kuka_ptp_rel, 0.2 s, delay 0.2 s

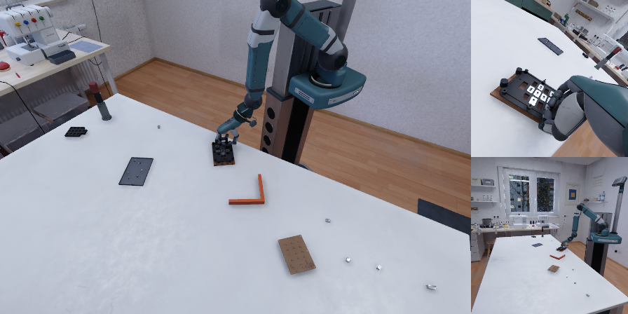R joints 106 47 131 -36 17, -37 -435 13, 16 -8 -98, -48 -88 0, 4, tips 18 33 106, 18 58 108, 6 44 69. Torso joints 641. Base. Camera 675 -864 780, -58 39 -71, 54 84 2

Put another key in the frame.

GRIP(11.2)
SET_thumb({thumb_x 0.0, thumb_y -1.5, thumb_z 0.0})
SET_index({index_x 0.0, index_y 1.6, index_z 0.0})
